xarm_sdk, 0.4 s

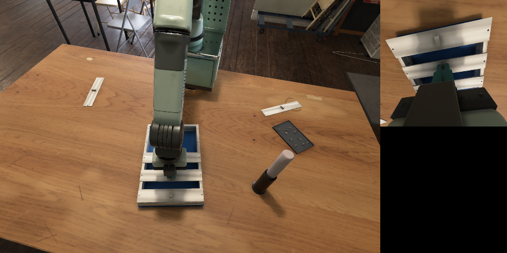R 526 55 55, 1 0 -100, 25 -97 0, 7. Camera 777 154 651, -61 -11 -79, -22 97 4
arm.set_servo_cartesian([526.0, 54.7, 55.3, 179.9, -0.4, 14.5])
arm.set_gripper_position(59)

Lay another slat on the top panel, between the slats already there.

arm.set_servo_cartesian([525.0, 54.5, 54.3, 179.9, -0.4, 14.5])
arm.set_gripper_position(213)
